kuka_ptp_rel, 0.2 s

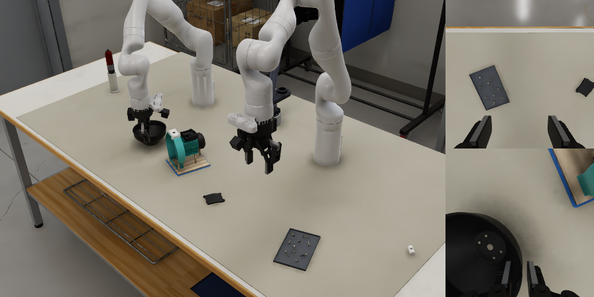R joints 2 43 -30 99 29 55 90, 465 -195 73, -12 -12 -99, 69 71 -17, 17. L joints -8 26 7 77 -3 77 16, 542 439 281, 0 0 -100, 0 -100 0, 63. Camera 1416 1238 1095, -57 -61 -54, -71 70 -4

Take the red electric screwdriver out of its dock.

R: PTP_REL {A1 -0.06, A2 -0.19, A3 -0.10, A4 -0.08, A5 -0.12, A6 0.26, A7 0.10}
